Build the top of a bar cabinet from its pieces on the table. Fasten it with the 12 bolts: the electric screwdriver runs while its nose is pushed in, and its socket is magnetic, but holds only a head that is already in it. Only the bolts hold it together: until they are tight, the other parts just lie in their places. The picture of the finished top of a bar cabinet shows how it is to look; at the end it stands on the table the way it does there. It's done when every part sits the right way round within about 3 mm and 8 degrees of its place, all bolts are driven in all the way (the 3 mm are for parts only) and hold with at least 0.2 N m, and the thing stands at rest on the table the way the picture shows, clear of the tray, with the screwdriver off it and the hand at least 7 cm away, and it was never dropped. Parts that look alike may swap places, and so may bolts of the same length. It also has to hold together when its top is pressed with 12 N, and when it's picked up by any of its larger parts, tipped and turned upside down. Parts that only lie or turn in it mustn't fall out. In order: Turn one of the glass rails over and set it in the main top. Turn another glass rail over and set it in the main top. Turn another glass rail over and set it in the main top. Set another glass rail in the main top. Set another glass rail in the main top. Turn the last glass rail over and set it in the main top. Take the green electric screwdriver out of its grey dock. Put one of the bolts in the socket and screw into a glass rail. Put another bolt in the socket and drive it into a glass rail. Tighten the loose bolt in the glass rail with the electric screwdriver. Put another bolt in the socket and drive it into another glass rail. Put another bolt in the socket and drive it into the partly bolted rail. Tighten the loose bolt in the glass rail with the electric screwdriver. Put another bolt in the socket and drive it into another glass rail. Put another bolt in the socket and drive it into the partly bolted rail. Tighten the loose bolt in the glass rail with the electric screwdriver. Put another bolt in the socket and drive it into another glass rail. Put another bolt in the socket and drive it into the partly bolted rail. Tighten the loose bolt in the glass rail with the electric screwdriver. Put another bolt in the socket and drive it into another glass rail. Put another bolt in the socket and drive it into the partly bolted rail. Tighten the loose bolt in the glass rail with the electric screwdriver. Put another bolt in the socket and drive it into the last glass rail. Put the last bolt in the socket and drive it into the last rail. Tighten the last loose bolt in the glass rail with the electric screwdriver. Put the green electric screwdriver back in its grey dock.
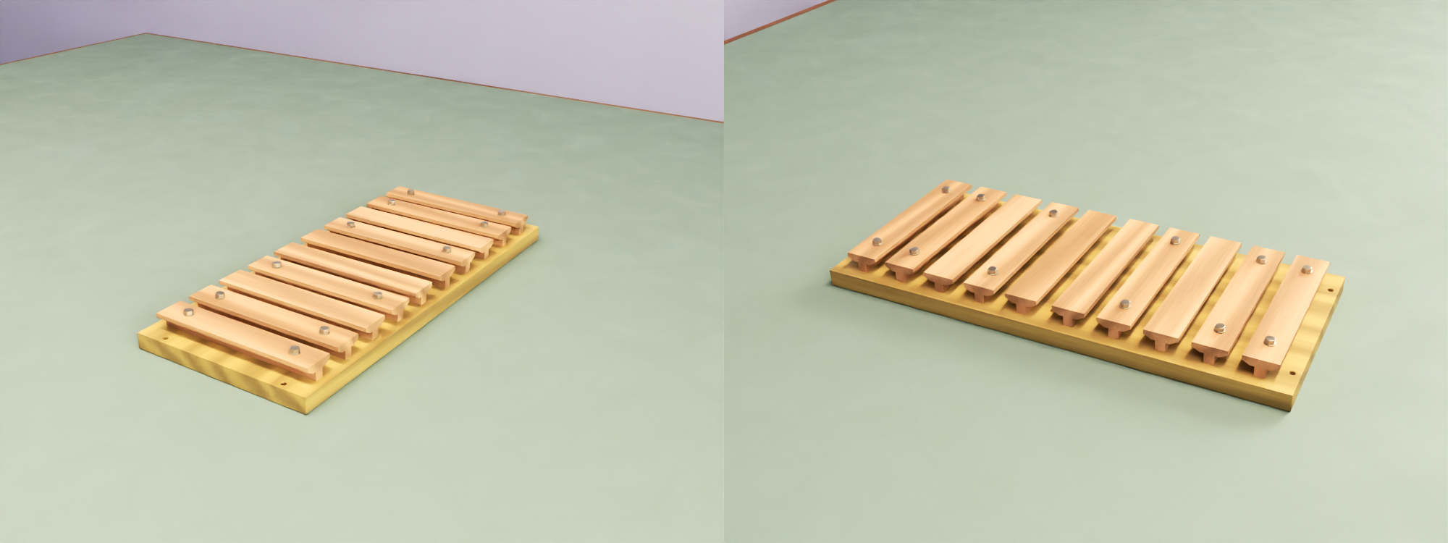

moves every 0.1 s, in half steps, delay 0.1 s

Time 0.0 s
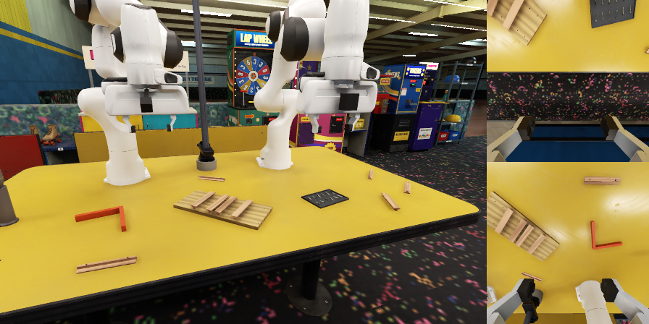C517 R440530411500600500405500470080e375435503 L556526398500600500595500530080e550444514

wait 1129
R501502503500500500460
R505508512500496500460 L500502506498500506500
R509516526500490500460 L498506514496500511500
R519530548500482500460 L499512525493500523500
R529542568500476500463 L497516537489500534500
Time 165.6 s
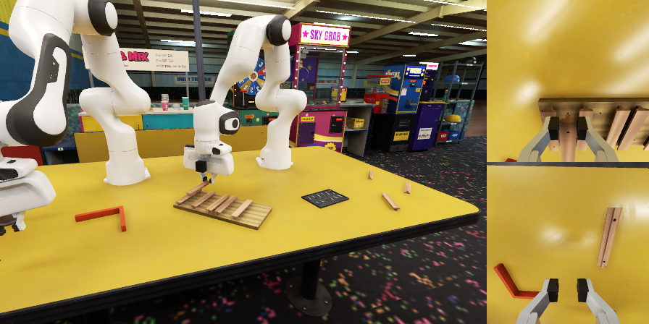C517 R372578363510599504407511465022e379450450 L469587462500600500590500457020e521449514

R439540460493500515500
R460532473
R478520485497500503500
R490510493
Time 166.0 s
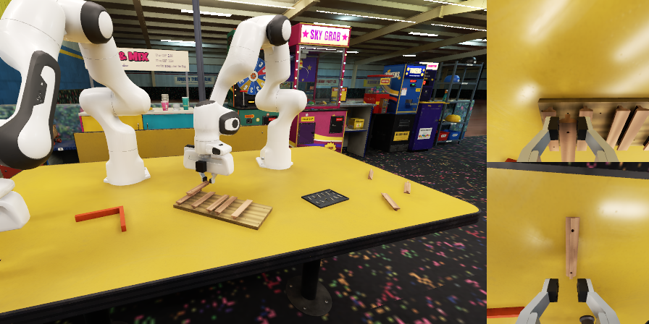C517 R361585356501600501407501464022e379458441 L469587462500600500590500457020e521449514

hold
hold
hold
hold
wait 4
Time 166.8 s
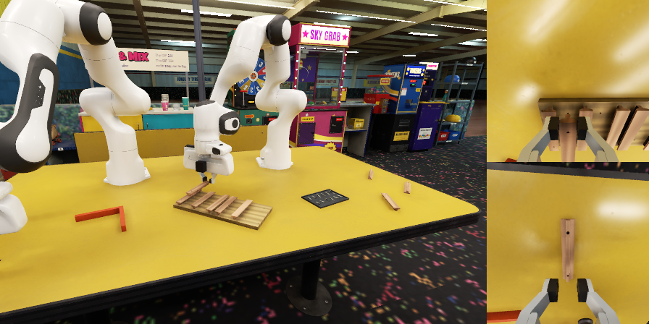C517 R360586355500600500407500464022e379458441 L469587462500600500590500457020e521449514

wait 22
L501508498
L501520498501500498500
L501530498
L499532497
L501526498
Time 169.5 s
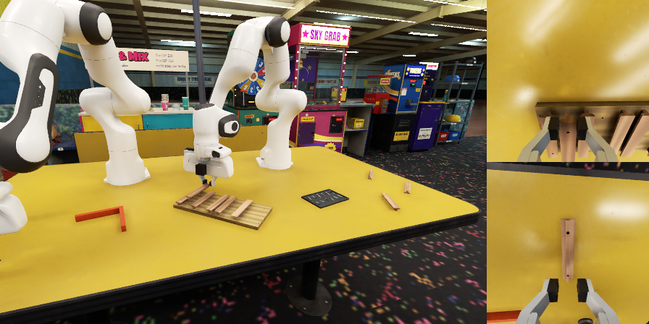C517 R360586355500600500407500465022e379458441 L469591461501600500590499457020e519451511

L500520500
L502510501500500500500
L502506501502500501514
L500500500500500500509
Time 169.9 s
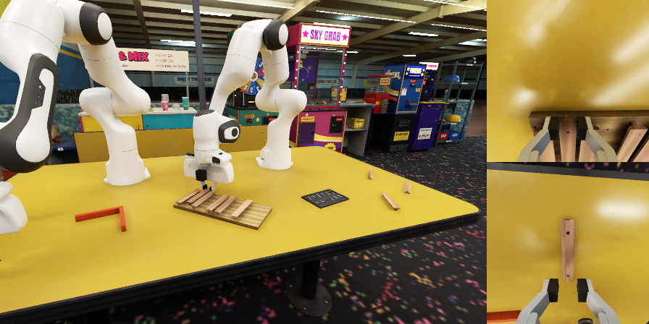C517 R360586355500600500407500464022e379458441 L469595461501600500590499457020e517453509

L500500500500500500500
hold
hold
hold
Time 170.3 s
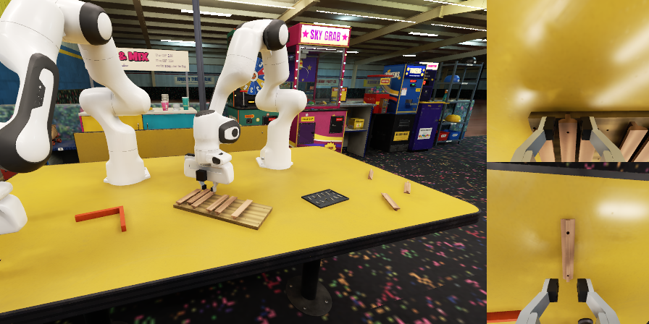C517 R360586355500600500407500464022e379458441 L469595461501600500590500457029e517453509

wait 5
L503502505
L505502512
L507502517
L507502519497498501500
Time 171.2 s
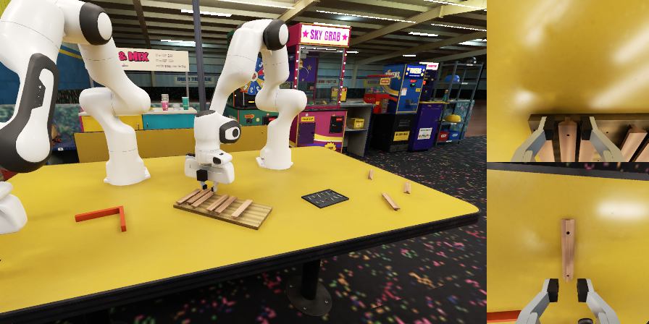C517 R360586355500600500407500464022e379458441 L470595463501600500590500457029e517453509

L504502514
hold
hold
L502500501500500500471
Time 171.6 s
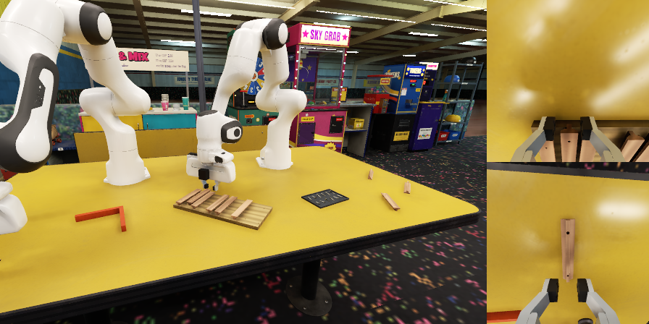C517 R360586355500600500407500465022e379458441 L470595465500600499591500458029e517452510

hold
hold
hold
hold
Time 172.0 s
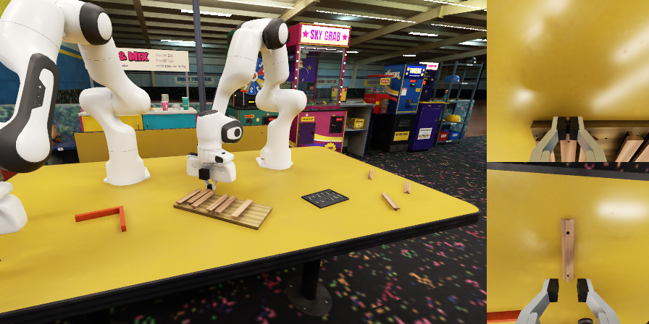C517 R360586355500600500407500464022e379458441 L470596465500600499591500458000e517452510

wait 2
L497502495
L497502491
L495502488
L493498483
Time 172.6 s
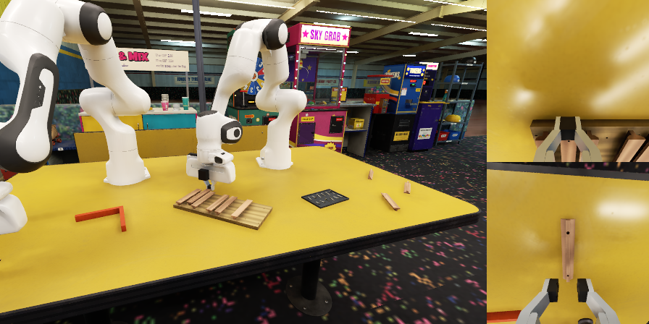C517 R360586355500600500407500464022e379458441 L470596464500600499591500457000e517453510

L493498483
L493498487
L495500494
hold
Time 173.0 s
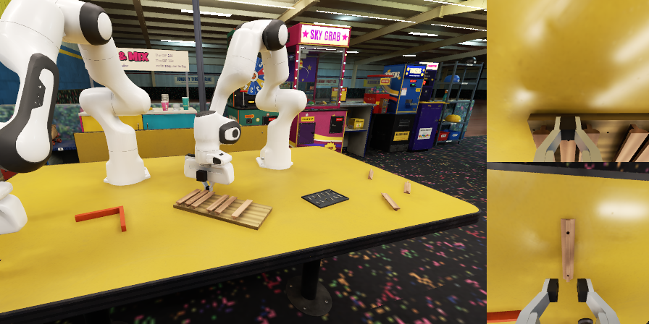C517 R360586355500600500407500464022e379458441 L469596461500600499591500458000e517454508

hold
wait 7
L501500498
L501498496
hold
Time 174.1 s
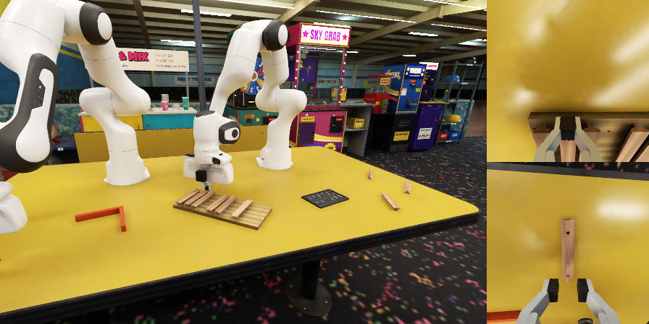C517 R360586355500600500407500465022e379458441 L468596461500600499591500457000e516454508

hold
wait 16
R500502500 L499498502
R501514498 L502492507
R499528496 L503480511
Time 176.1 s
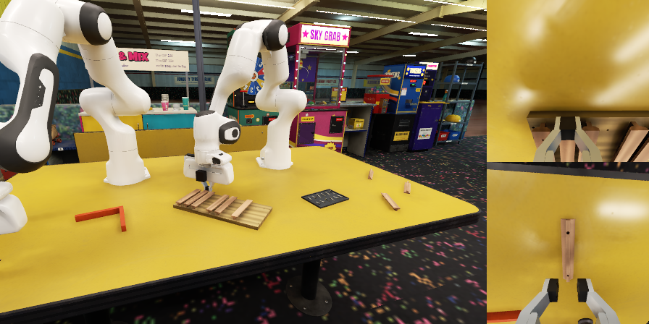C517 R360586355500600500407500464022e379458441 L469595460500600499591500458000e517454508

R499544496 L500462506
R501548496 L499452502
R503542499 L499456502
R500528500 L499470502
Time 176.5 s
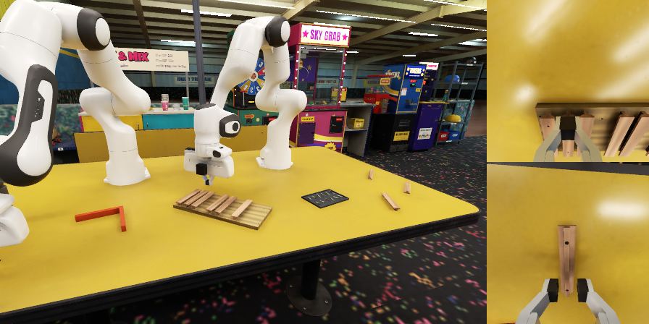C517 R361594354500600500407500464022e379463436 L469588462500600499590500457000e520449513

R499518502 L500486500
R501510503 L500496500
R502504501
hold
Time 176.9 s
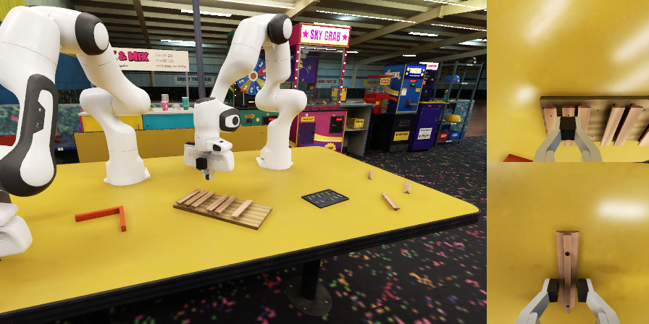C517 R361598355500600500407500464022e379465434 L469584462500600499591500458000e522447516

R500500500500500500478
hold
hold
hold
hold
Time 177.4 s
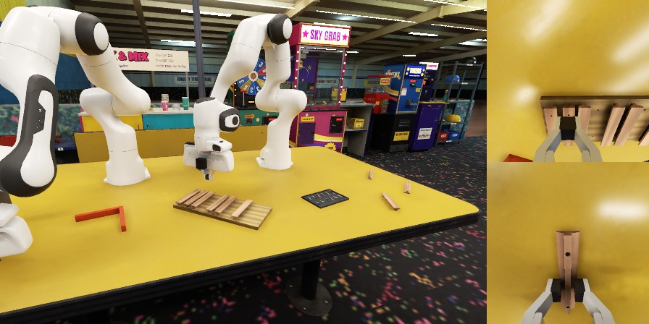C517 R361598355500600500407500465006e379465434 L469584462500600499591500458000e522447516

hold
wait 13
R500492500 L500492500
R501476498 L502482501
R499446497 L503462499501500503500
